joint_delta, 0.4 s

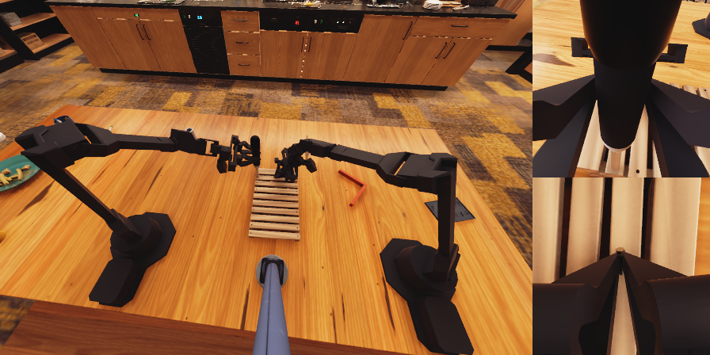R joints 51 36 75 25 53 119, 364 11 46, -7 45 -89, 99 15 0, 2. L joints 35 7 122 105 45 51, 361 91 165, 15 -94 -31, -99 -16 0, 29. Camera -87 8 659, 58 6 -81, 11 -99 0

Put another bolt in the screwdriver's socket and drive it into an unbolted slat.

R500500500500500500498 L500502501501500498495
